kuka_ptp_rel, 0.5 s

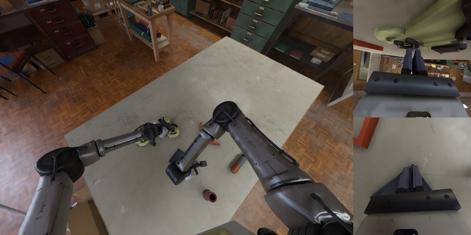R joints 69 11 -128 116 64 -104 21, 270 -137 24, 10 -65 -76, -99 -16 0, 9. L joints 65 21 -104 89 42 -27 -148, 527 -47 44, 35 -60 -72, 87 50 0, 6. Torso joints 361. Base. Head -16 62. Camera 222 -18 731, 45 -13 -88, -27 -96 0

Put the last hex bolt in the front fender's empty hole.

R: GRIP(9.4)
L: PTP_REL {A1 -0.09, A2 0.09, A3 0.16, A4 0.39, A5 -0.34, A6 -0.33, A7 0.26}
L: GRIP(0.5)
